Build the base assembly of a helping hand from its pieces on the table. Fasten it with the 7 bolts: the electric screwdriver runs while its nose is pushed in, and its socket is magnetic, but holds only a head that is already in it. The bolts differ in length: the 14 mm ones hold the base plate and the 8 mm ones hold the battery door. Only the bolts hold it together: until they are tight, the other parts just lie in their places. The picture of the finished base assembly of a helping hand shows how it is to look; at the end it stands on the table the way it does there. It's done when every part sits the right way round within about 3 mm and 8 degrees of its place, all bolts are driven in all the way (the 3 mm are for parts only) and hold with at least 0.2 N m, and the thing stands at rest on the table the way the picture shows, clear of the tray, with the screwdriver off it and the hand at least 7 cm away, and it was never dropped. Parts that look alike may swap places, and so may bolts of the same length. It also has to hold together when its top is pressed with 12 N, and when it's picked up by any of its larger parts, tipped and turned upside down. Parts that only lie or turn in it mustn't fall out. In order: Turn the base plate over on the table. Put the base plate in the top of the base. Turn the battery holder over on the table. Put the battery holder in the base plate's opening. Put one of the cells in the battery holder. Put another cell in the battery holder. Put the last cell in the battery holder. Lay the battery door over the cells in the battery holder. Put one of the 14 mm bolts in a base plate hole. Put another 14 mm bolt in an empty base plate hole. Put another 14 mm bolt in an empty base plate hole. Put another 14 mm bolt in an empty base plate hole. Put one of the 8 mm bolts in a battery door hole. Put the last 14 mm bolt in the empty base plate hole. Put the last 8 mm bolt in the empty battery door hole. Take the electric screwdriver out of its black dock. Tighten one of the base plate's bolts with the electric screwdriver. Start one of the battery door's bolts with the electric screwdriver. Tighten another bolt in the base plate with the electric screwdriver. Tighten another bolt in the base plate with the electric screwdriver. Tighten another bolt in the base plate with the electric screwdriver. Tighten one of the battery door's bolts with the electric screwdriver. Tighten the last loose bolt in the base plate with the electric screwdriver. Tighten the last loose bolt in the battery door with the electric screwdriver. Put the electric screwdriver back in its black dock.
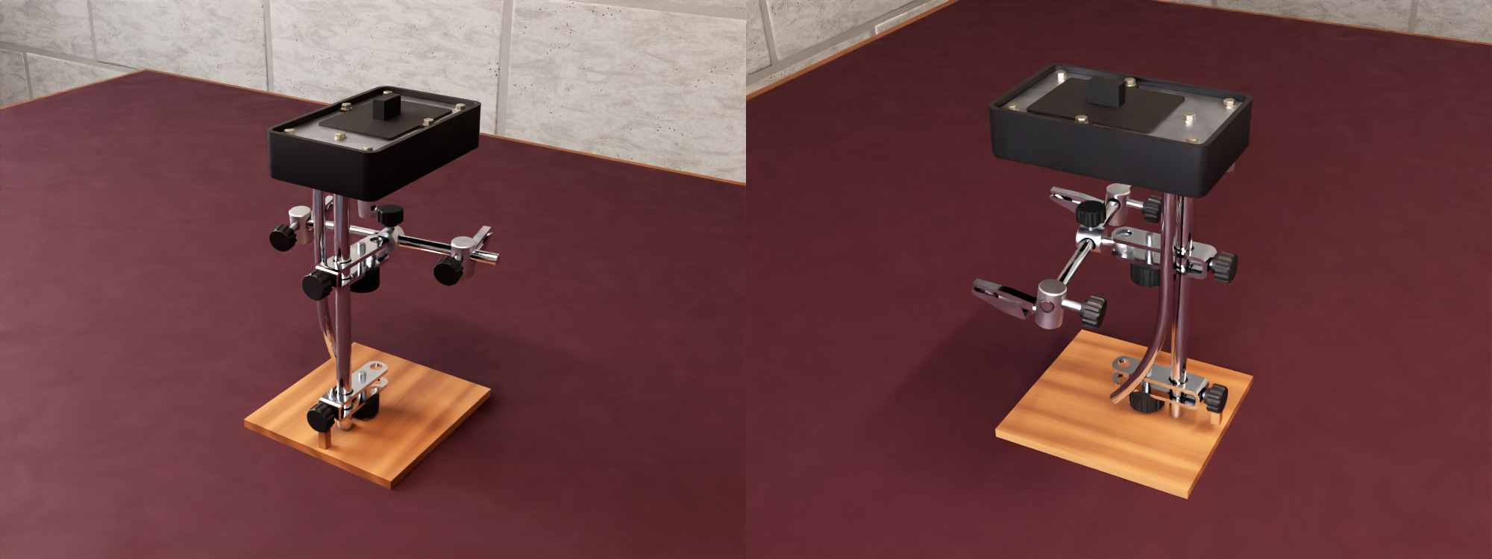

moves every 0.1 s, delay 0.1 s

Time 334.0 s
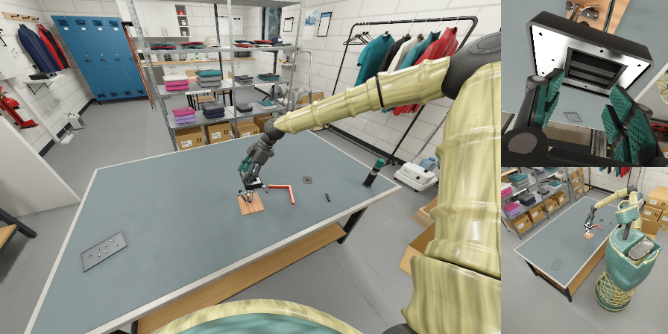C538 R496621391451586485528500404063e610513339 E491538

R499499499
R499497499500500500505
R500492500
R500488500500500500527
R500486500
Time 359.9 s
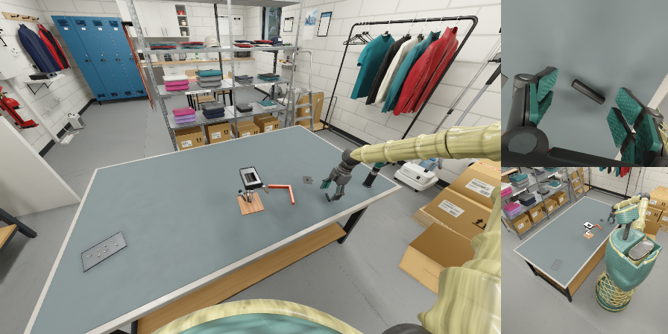C538 R610669407483598495526500403078e650539320 E491538

R505500496502515491500
R504500496501515491500
R503500497500513492500
R502503498500510493500
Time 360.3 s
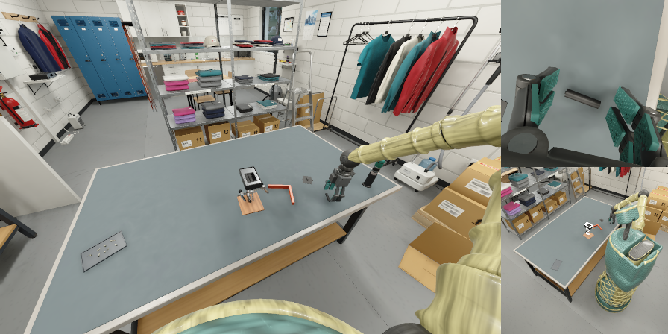C538 R612669406495600500503500400075e643529323 E491538

R502506498500506496500
R501507499500502498503
R500504499500501499500
R499501500500500500497
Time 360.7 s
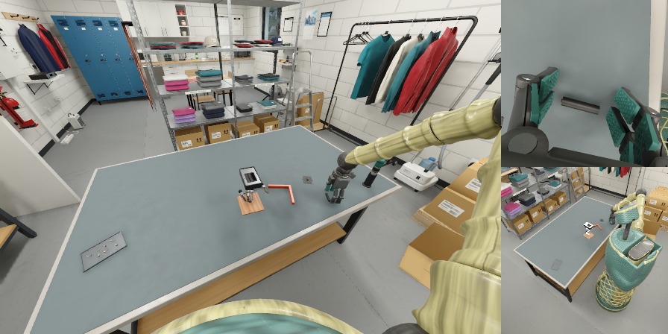C538 R613672405500600500495500400078e636525327 E491538

R499499500
hold
hold
hold
hold
